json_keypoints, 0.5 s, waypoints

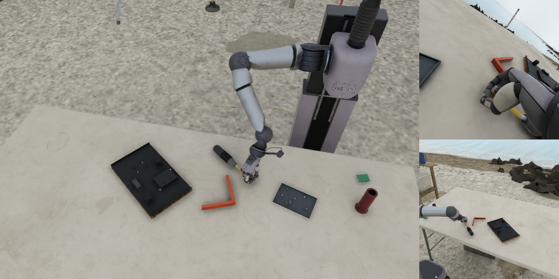R 474 -303 12, 18 21 -96, 78 -62 1, 0, tips 15 34 90, 16 46 91, 5 37 57, -8 35 51. Base. Camera 1227 -302 1125, -64 -15 -76, -21 98 -1
{"arm": {"points": [452.0, -327.9, 127.8, 465.8, -297.0, 12.2, 481.5, -309.5, 12.5], "thumb": [15.0, 33.9, 89.5], "index": [15.7, 45.6, 90.8], "middle": [5.2, 36.7, 57.4], "ring": [-8.2, 35.0, 51.0]}, "base": [0.0, 0.0, 0.000]}

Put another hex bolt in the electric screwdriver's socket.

{"arm": {"points": [457.7, -323.2, 127.4, 470.4, -290.9, 12.0, 486.1, -303.4, 12.0], "thumb": [14.6, 35.1, 89.3], "index": [15.7, 44.2, 90.1], "middle": [5.1, 36.8, 57.7], "ring": [-8.1, 35.0, 50.3]}}
